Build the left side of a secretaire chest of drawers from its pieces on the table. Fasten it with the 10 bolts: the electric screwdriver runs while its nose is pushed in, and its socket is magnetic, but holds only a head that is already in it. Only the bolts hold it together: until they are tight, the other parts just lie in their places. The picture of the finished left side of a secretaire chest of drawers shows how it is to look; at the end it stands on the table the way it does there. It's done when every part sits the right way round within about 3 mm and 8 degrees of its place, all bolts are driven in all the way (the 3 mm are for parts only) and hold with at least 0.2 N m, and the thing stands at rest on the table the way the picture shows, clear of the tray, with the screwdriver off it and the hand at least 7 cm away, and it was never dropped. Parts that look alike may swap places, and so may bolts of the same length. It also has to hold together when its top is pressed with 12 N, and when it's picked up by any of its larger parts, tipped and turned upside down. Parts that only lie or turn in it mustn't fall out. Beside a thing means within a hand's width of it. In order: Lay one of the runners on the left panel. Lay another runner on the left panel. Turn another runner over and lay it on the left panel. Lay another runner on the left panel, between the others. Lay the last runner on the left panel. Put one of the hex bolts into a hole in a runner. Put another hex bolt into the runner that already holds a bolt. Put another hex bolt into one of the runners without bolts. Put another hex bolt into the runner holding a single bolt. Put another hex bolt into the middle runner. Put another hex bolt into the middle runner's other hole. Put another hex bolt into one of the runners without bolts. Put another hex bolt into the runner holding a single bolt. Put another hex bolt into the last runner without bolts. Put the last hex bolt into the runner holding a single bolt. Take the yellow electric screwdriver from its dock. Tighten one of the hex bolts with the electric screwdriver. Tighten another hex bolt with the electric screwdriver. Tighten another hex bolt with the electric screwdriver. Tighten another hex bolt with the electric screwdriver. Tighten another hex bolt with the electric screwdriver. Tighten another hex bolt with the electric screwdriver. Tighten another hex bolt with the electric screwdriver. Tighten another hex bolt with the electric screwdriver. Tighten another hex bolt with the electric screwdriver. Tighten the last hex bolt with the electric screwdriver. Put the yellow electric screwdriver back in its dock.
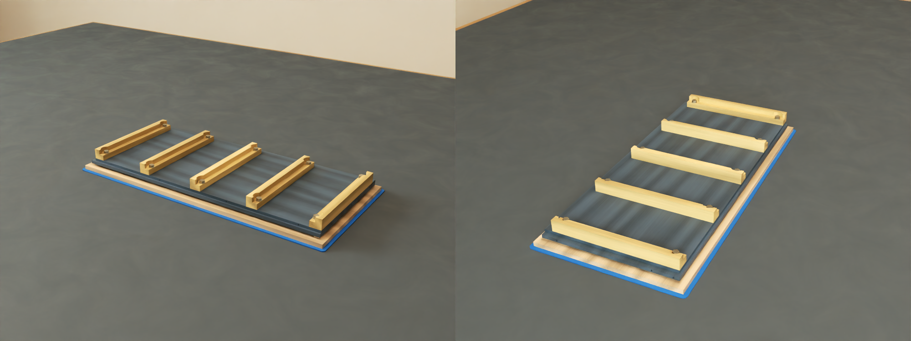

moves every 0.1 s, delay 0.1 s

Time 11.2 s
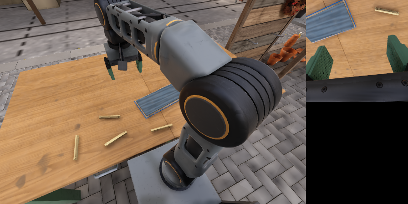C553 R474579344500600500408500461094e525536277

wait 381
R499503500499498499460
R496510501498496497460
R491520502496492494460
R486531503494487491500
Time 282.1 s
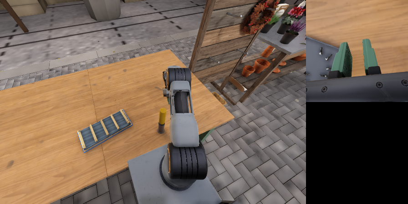C553 R537681383516570430407487465022e526593351

R541505506496514490500
R531508504497510492500
R518510503498505495500
R507509502499502497500
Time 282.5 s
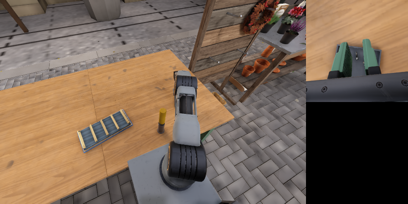C553 R553683386512564424401499483022e537605352

R502507500500501499500
R500505500
hold
hold
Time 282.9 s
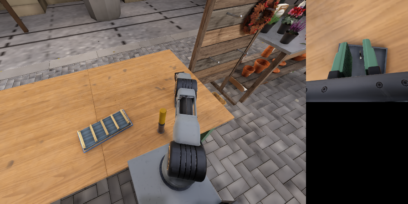C553 R554686386511564424401500485022e538610353

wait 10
R500500500500500500497
R499500500500499500508
R498500500
R498501500
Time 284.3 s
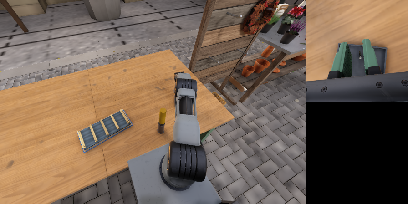C553 R553686386512564424401500484022e538610353

R500501500500500500497
R500501500
R500502500
R500507500500500500497
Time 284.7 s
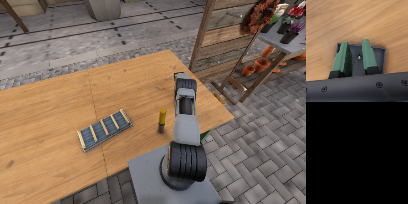C553 R553687386512564424401500484017e537610353

R500509500
R500506500500500500497
R500502500
hold
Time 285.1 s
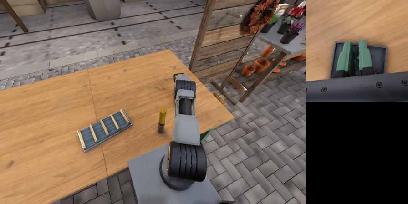C553 R553689386512564424401500484011e537613353

R500500500500500500497
R500500500
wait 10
R501500500500499500500
R501500500500497500500
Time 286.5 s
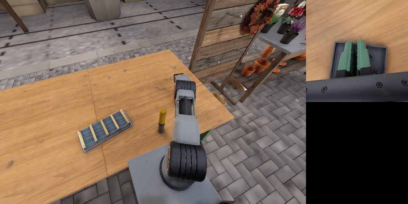C553 R553689386512564424401500484007e537613353

R502500501500495500500
R503500501500492500500
R504500502500489500500
R505500502500487500500
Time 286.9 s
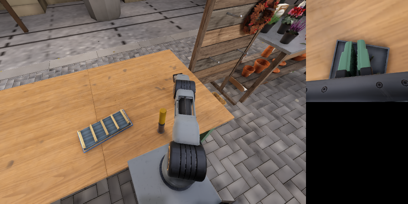C553 R554689387518564425403500477007e536612353

R505500502500487500500
R505500502500486500500
R505500502500487500500
R505500502500488500500
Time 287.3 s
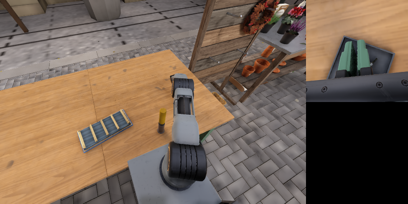C553 R556690387532564430409499458007e534609353

R504500502500490500500
R502500502500493500500
R501500501500496499500
hold
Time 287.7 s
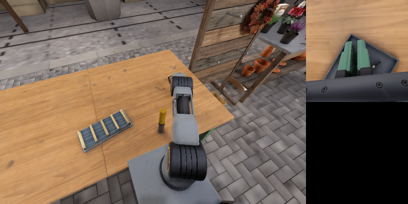C553 R558690388541564435416499446007e532607353

R501500500500500500504
hold
hold
hold
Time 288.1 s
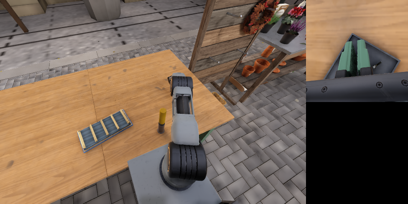C553 R558690388542564436417500445007e532606353

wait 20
R500499500
R499498500
R499497501
R499495501499500499500
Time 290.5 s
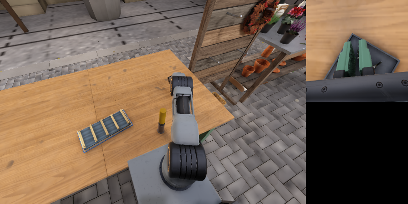C553 R558689388542564436417500445011e532606353

R500494501497500498511
R500494501494500496500
R500496501493500495500
R499497500494500496500
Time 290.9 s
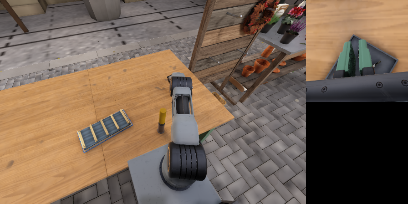C553 R558687389544560433417500445011e531608353

R500498500496500497500
R500499500498500498500
hold
hold
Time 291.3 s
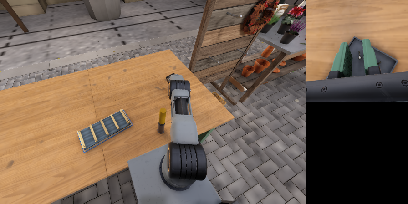C553 R558686389547553430417500445022e531613353

hold
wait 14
R500502500500499500500
R500505499
R500507499
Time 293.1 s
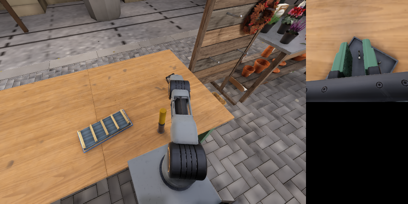C553 R558687389548553430417500444022e531613354

R500507500
R500506500
hold
R500501500
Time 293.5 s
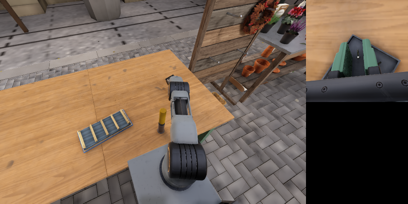C553 R558689389548553430417500444022e531615353

R500501500500500500478
hold
hold
hold
R501501500
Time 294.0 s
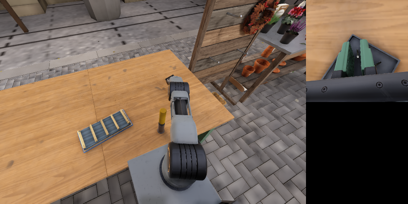C553 R558689389548553430417500444010e530616354

hold
hold
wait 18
R500499500
R499495499500499500500
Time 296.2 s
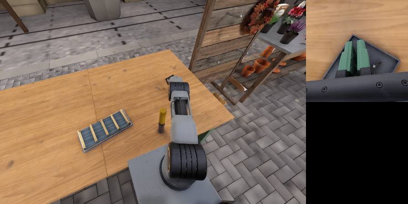C553 R558689389548553430417500444006e531616354

R495490498500498502500
R485485495501497504500
R474484492502494507500
R463487488503492511500
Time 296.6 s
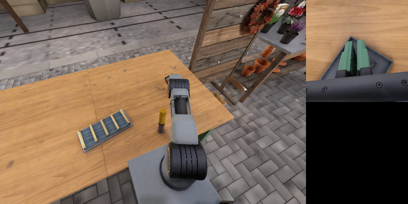C553 R555686388548555431419498442006e529609353

R455491486503490513500
R451494485503489514500
R449495484504489514500
R449496482504490514500
